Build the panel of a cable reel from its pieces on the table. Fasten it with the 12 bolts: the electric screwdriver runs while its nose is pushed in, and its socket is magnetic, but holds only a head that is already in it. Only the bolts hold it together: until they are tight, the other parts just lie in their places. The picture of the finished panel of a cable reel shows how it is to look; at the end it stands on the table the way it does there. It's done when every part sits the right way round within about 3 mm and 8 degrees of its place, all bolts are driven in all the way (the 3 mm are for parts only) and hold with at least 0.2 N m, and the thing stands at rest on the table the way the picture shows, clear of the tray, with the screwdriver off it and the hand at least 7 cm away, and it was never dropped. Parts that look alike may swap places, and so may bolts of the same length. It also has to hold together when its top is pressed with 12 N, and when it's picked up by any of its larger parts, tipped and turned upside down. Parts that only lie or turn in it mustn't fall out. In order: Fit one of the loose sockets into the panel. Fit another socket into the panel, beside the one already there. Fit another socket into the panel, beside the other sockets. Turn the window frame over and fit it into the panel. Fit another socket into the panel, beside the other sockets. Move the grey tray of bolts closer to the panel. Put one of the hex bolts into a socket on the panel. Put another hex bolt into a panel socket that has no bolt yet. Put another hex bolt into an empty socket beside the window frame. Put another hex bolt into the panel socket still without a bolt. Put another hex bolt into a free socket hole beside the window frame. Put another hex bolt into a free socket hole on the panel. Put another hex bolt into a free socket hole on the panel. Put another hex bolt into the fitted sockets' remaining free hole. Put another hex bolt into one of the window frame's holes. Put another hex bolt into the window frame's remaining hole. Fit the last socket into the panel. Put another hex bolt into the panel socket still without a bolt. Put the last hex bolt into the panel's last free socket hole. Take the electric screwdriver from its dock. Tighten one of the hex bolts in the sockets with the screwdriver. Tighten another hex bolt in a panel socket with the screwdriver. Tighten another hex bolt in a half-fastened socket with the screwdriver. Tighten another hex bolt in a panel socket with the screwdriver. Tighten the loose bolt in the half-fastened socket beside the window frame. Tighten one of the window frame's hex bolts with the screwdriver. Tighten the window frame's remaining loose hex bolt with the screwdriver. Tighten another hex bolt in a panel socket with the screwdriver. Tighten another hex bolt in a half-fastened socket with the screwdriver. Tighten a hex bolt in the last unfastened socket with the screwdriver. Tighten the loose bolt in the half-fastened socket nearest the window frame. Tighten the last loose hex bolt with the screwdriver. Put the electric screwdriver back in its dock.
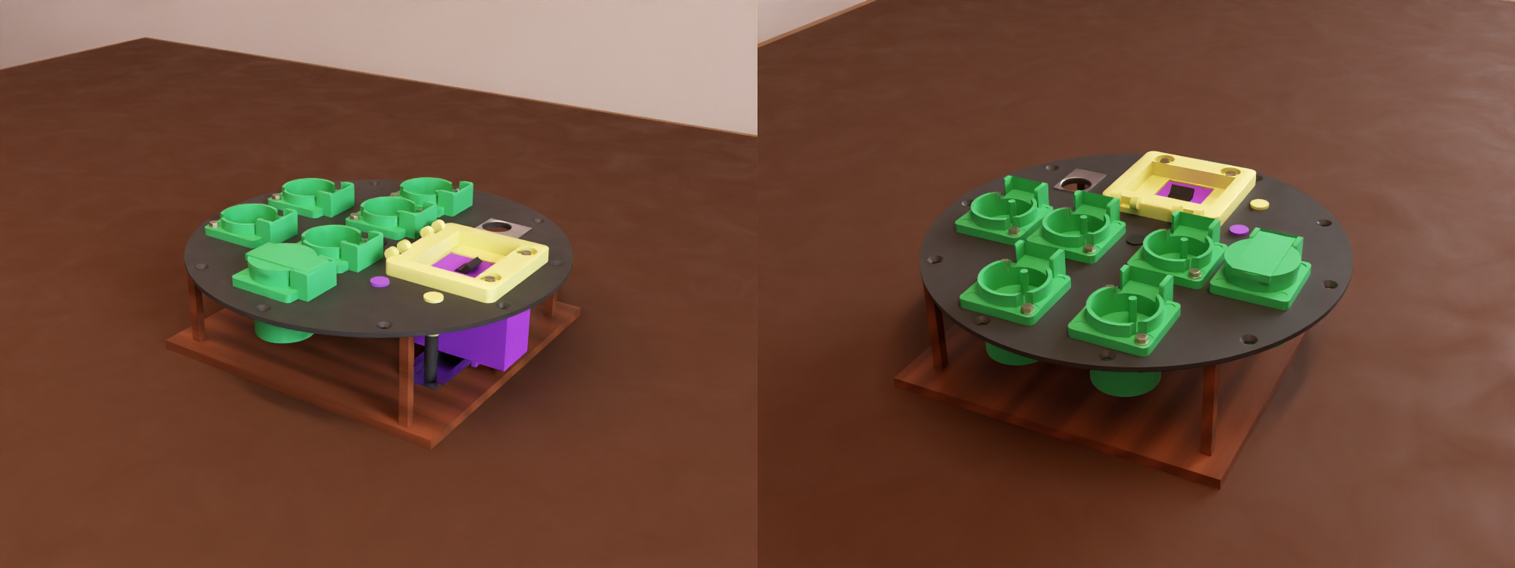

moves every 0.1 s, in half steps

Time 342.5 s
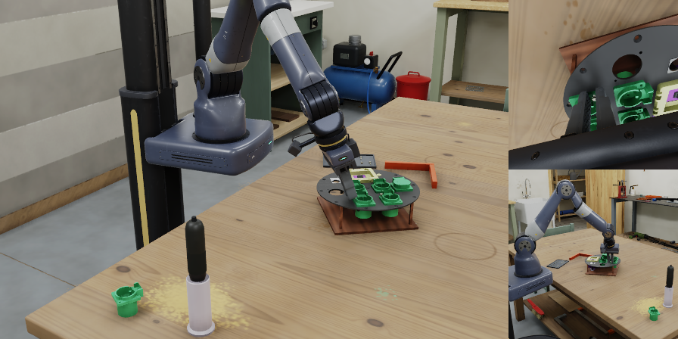C522 R548641565533594503486502599010e499525615

hold
hold
hold
hold
hold
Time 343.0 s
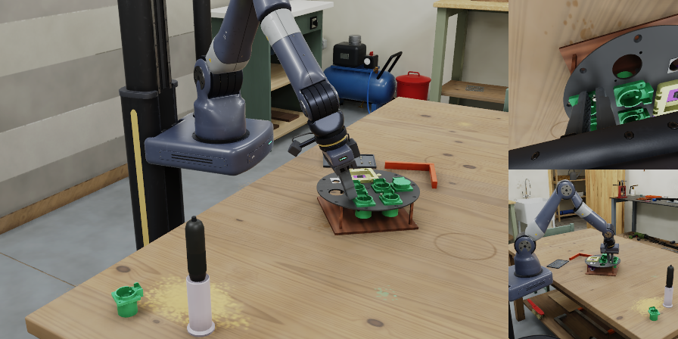C522 R548641565533594503486502599010e499525615

hold
hold
hold
hold
hold
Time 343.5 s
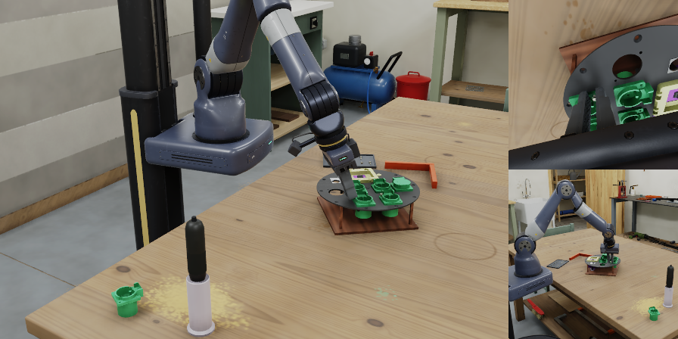C522 R548641565533594503486502599010e499525615

hold
hold
hold
hold
hold
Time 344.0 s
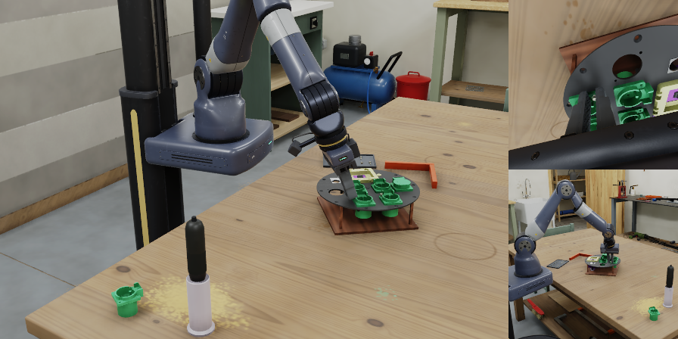C522 R548641565533594503486502599010e499525615

hold
hold
hold
hold
hold
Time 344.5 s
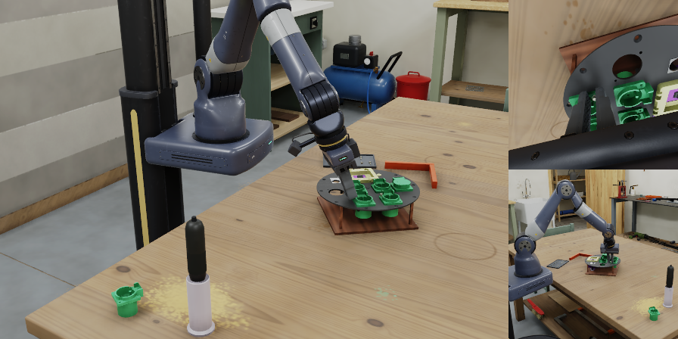C522 R548641565533594503486502599010e499525615

hold
hold
hold
hold
hold
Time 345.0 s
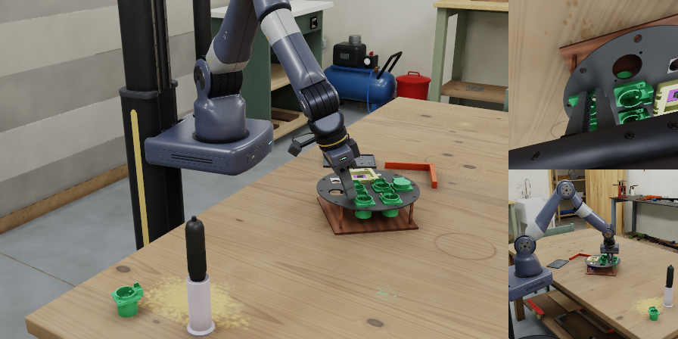C522 R548641565533594503486502599010e499525615

hold
hold
hold
hold
hold
